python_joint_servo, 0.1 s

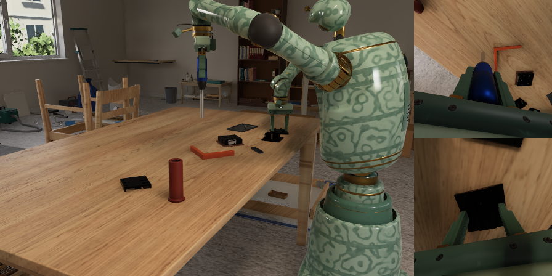R joints 115 49 -124 131 -124 78 -55, 393 -211 20, -1 0 -100, 91 41 -1, 54. L joints 150 58 -117 91 -114 130 14, 502 380 320, 0 1 -100, 50 -86 -1, 34. Torso joints 212. Base. Camera -92 1522 427, 44 -87 -25, -89 -45 0
right.servo_j([2.000, 0.862, -2.170, 2.278, -2.168, 1.356, -0.957])
right.gripper.move(0.054)
left.servo_j([2.620, 1.019, -2.041, 1.594, -1.992, 2.262, 0.240])
left.gripper.move(0.034)
torso.move(0.212)
base.move(0.000, 0.000, 0.000)

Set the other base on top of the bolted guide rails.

right.servo_j([2.000, 0.862, -2.169, 2.276, -2.166, 1.356, -0.959])
right.gripper.move(0.014)
left.servo_j([2.621, 1.019, -2.040, 1.593, -1.990, 2.264, 0.237])
left.gripper.move(0.000)
